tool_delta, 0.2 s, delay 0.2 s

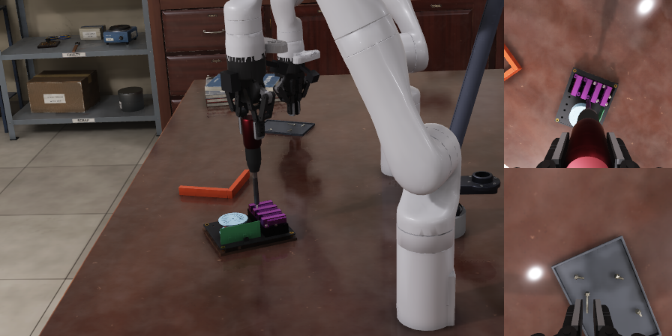R 71 702 2250, 0 100 0, -75 0 -66, 11. L -35 526 1579, 1 100 2, 63 1 -77, 38. Camera 1524, -2 36 93, 100 7 0

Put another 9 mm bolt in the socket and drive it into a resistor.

R499500513500500500501 L500502508500500500490
